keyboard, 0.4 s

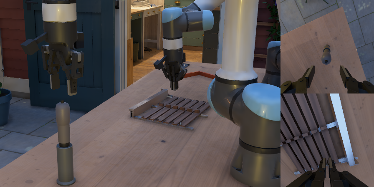R 141 426 1521, 7 100 6, -66 0 75, 6. L -180 257 903, 0 100 0, -71 1 70, 63. Camera 513, 0 29 96, 100 -1 0

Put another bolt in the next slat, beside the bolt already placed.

R> a13 r1 s91 i6 q9 l6 x6
